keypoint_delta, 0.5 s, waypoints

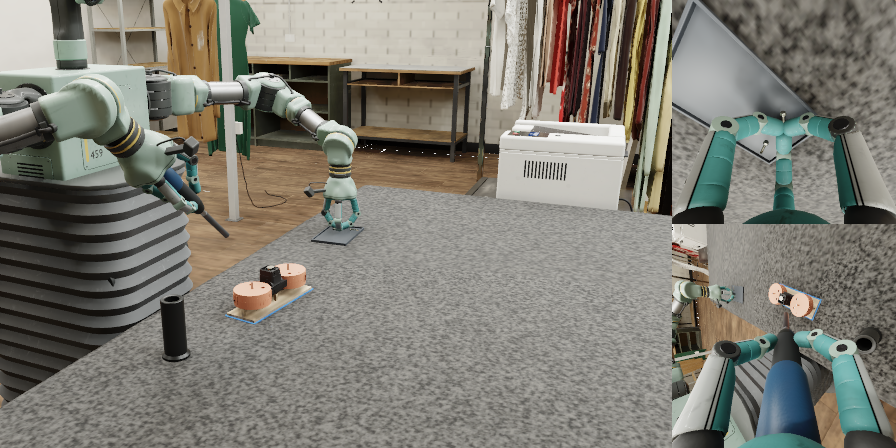R -250 286 1083, 41 71 58, -55 70 -46, 22, tips 0 -17 146, 19 11 147, -16 10 146. L 10 553 1734, 0 100 0, -80 0 60, 0, tips 0 7 133, 7 -4 133, -7 -4 132. Base. Camera 555, 0 30 96, 100 0 0

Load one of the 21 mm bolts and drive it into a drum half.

R530495448493509493510489506t502522487i467481476m531483475 L498473492501500500499500498t500497498i495503496m505503496 B500500500
